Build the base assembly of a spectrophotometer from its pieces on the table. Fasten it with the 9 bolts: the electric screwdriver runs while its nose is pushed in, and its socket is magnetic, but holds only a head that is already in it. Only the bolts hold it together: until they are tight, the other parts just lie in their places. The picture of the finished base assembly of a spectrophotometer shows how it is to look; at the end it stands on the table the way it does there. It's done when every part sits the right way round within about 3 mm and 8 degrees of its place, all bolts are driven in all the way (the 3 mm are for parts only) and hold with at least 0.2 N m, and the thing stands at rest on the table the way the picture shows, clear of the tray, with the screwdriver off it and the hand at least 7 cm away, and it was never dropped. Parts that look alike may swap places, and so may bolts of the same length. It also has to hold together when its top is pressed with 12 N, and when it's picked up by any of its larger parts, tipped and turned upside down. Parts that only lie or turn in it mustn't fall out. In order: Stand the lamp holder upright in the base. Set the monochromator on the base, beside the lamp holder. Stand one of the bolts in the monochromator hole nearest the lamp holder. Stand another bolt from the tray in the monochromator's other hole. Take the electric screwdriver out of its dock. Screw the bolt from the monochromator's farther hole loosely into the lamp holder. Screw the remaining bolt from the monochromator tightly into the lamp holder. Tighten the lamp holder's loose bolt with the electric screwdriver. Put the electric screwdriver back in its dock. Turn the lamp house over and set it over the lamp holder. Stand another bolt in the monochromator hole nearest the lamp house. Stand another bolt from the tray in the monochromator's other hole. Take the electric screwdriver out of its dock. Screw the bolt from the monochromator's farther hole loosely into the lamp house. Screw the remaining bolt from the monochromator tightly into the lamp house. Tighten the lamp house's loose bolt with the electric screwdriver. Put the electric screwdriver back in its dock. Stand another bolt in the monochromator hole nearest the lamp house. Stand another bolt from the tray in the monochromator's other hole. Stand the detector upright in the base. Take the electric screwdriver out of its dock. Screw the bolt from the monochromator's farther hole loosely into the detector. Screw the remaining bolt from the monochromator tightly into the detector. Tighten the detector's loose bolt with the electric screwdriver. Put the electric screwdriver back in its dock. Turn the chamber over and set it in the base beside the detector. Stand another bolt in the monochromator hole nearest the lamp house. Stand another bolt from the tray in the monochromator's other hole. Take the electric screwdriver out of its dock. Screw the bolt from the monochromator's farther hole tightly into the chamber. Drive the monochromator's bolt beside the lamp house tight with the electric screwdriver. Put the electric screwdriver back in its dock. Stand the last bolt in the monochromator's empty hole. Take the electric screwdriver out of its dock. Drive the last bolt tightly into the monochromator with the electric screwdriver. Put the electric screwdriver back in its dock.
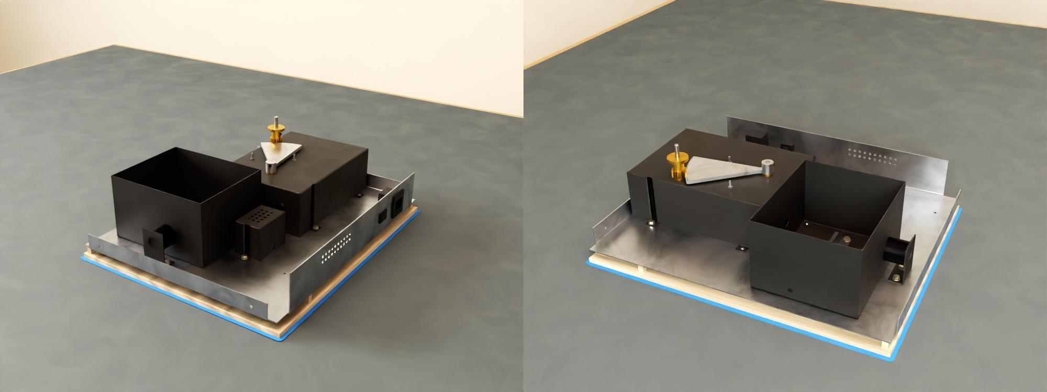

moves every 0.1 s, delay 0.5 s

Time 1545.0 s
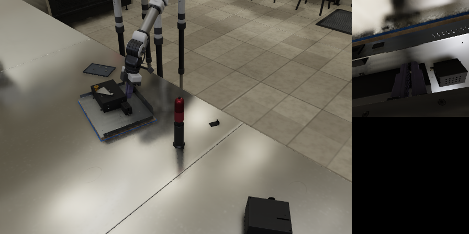C540 R445709529479597486552499415006e485606611

hold
hold
hold
hold
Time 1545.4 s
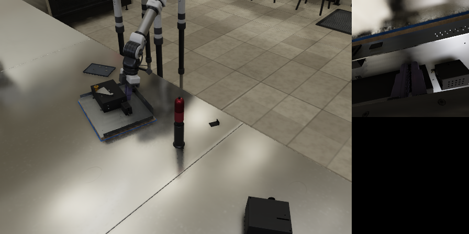C540 R444711529482597485553496415006e483606609

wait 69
R500500499
hold
R499499499
hold
hold
hold
hold
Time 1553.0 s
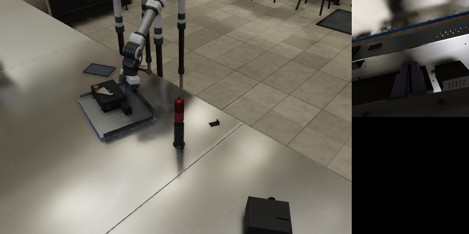C540 R444712529483597485553496415006e483606608

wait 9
R500501500
R500503500e502506502
R500505500
R500505500
R500503500
hold
hold
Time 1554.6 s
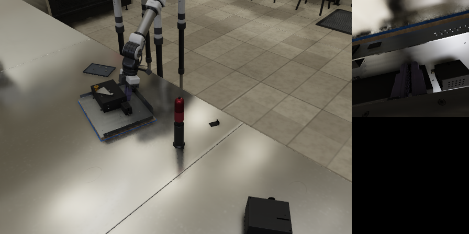C540 R444712528483597485553496415006e483606608

hold
hold
hold
hold
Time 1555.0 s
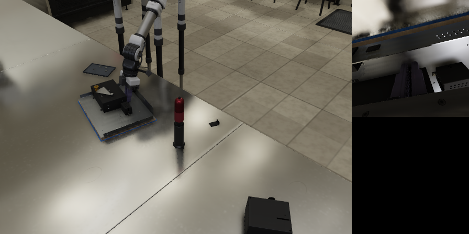C540 R444714528483597485552496415006e483608608

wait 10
R500500500500500500515
R500500500500500500506
hold
hold
hold
hold
hold
hold
hold
hold
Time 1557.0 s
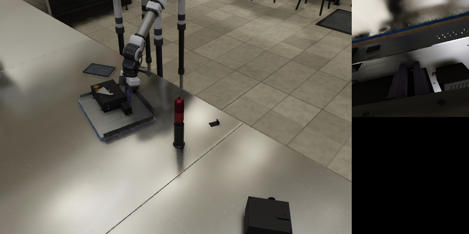C540 R444714528483597485553496415012e483608608

hold
hold
hold
hold
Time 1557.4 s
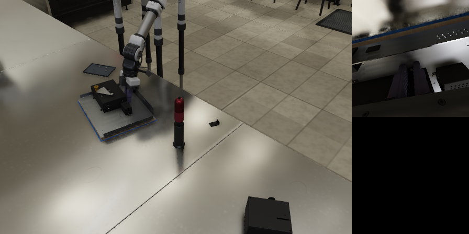C540 R444714528483597485552496415012e483608608

hold
hold
hold
hold
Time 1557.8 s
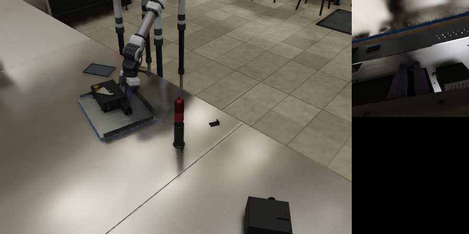C540 R444714528483597485553496415012e483608608

hold
hold
hold
hold
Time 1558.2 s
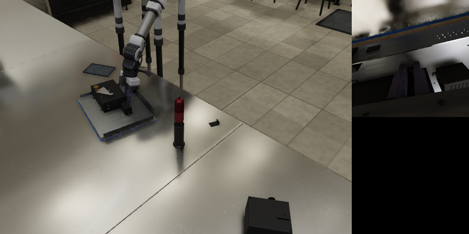C540 R444714528483597485553496415012e483608608

hold
hold
hold
hold
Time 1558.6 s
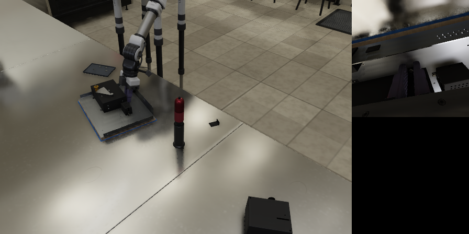C540 R444714528483597485553496415012e483608608

hold
hold
hold
hold
